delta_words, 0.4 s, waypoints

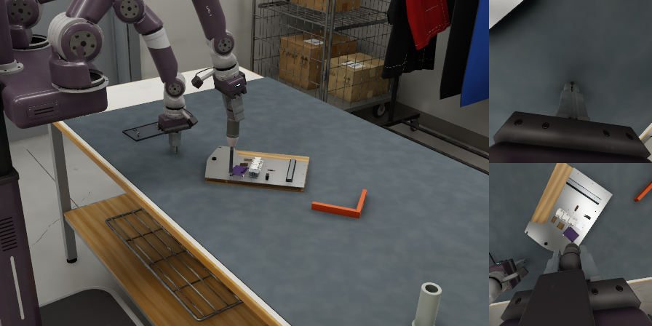R -11 632 1563, 19 97 14, 53 2 -85, 36. L -207 832 1740, -4 100 5, -84 -1 -54, 2. Base. Camera 845, 1 45 89, 100 -2 0

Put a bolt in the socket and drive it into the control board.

R right 1 down 3 away 1 tipaway 0 close 9 L right 0 close 2 B500500500
